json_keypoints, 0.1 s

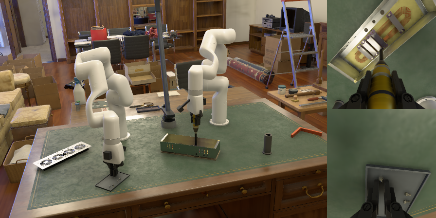R 494 -407 29, 8 -6 -99, 61 80 0, 8. L 363 63 180, -1 -1 -100, -98 -20 1, 32. Camera 1867 -446 856, -91 20 -36, 24 97 -5
{"right": {"points": [483.9, -398.9, 148.7, 485.5, -417.6, 29.4, 502.5, -395.4, 29.4]}, "left": {"points": [363.9, 63.8, 299.5, 337.6, 57.5, 179.7, 388.8, 67.8, 179.3]}}

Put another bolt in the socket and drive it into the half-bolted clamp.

{"right": {"points": [483.3, -398.5, 146.8, 484.5, -417.5, 27.4, 502.1, -394.4, 27.4]}, "left": {"points": [363.9, 63.8, 299.5, 352.7, 61.3, 179.6, 372.4, 65.2, 179.4]}}
